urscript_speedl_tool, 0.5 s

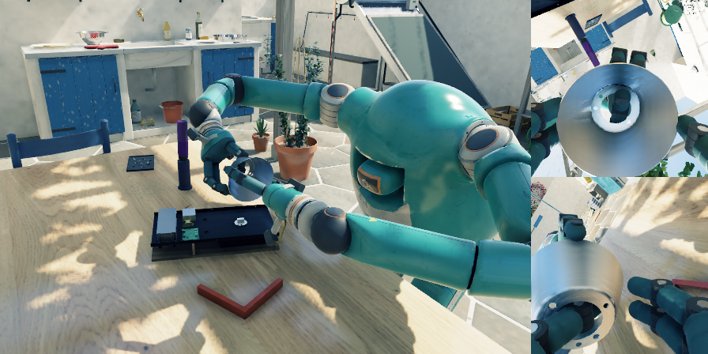R -65 359 805, 35 38 -86, -71 70 2, 16, tips 0 -18 145, 12 15 146, -12 15 147. L -23 339 775, -57 -1 82, -70 -52 -49, 91, tips 0 57 146, 12 -52 146, -12 -51 147. Base. Camera 590, 1 39 92, 100 -1 0

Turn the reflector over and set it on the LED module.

speedl(in_tool([0.000, 0.001, 0.005, 0.26, 0.07, -0.02]), a=5) # right
rq_move(210) # right
set_thumb([0.000, -0.007, 0.001]) # right
set_index([0.000, 0.009, 0.000]) # right
set_middle([0.000, 0.010, 0.000]) # right
speedl(in_tool([0.000, 0.000, 0.000, 0.00, 0.00, 0.00]), a=5) # left
rq_move(103) # left
set_thumb([0.000, 0.000, 0.000]) # left
set_index([0.000, 0.000, 0.000]) # left
set_middle([0.000, 0.000, 0.000]) # left
set_base([0.000, 0.000, 0.000])
